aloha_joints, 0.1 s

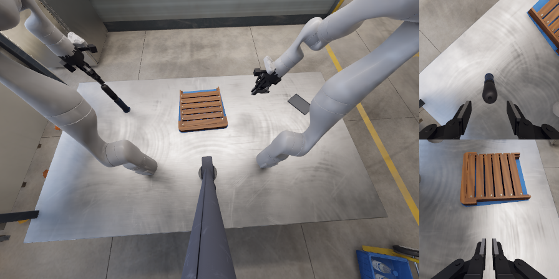R joints -17 17 -4 117 -28 56 121, 402 -283 192, 0 43 -90, 100 0 0, 10. L joints -13 19 21 90 -10 71 76, 456 518 276, 3 -4 -100, -65 -76 1, 59. Camera -104 -3 800, 36 -2 -93, -6 -100 0
[-0.223, 0.334, 0.361, 1.575, -0.176, 1.248, 1.335, 0.69, -0.302, 0.301, -0.073, 2.034, -0.496, 0.974, 2.119, 0.12]

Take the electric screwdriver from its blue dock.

[-0.220, 0.334, 0.362, 1.577, -0.174, 1.246, 1.332, 0.69, -0.302, 0.301, -0.073, 2.034, -0.496, 0.974, 2.119, 0.11]
